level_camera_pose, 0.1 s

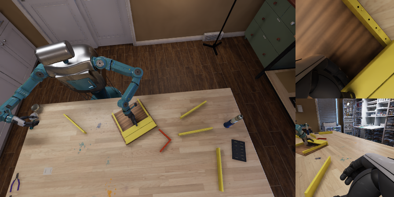R -956 995 343, 54 73 42, 66 -6 -75, 36, tips 15 21 125, 21 73 125, 4 72 125. L -162 1113 322, 46 36 -81, 17 -93 -32, 10, tips 15 -32 124, 21 -57 126, 4 -57 126. Base. Camera 1157, -5 89 45, 100 6 0
R261749336554573542566494425036t500500500i500500500m500500500 L459778330546536419517407468010t500500500i500500500m500500500 B500500500

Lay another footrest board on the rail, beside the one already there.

R261749336554573542566494425037 L459778331546536419517407468016t500504500i500495500m500495500
